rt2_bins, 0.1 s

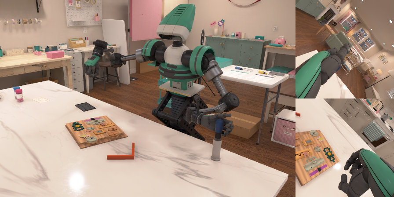R 541 -286 276, 0 0 -100, 98 19 0, 3, tips 17 34 106, 18 60 108, 6 43 74, -10 40 66, -21 39 60. L 480 572 192, 75 66 0, 66 -75 0, 0, tips 64 -96 80, 23 -81 105, 5 -84 111, -13 -78 105, -32 -68 91. Base. Camera 1493 1051 713, -70 -63 -34, -68 74 2

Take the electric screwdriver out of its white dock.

0 128 128 128 128 128 128 246 128 128 128 128 128 128 128 128 128 128 128 128 128 128 128 129 128 129 128 128 128 255 128 128 128 128 128 128 128 128 128 128 128 128 128 128 128 128 128 128
